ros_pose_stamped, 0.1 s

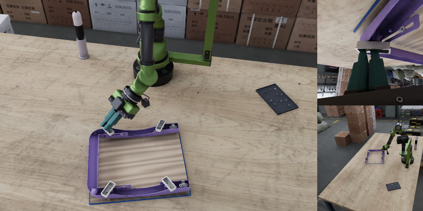R 376 -87 70, 47 -56 -68, 62 76 -20, 6. Camera 1114 230 961, -69 -13 -71, -18 98 0
pose: {position: {x: 0.3764, y: -0.0874, z: 0.0703}, orientation: {x: 0.271, y: 0.875, z: -0.217, w: 0.337}}
gripper: {position: 0.0061}

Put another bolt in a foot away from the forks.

pose: {position: {x: 0.3764, y: -0.0874, z: 0.0688}, orientation: {x: 0.271, y: 0.875, z: -0.218, w: 0.337}}
gripper: {position: 0.0136}
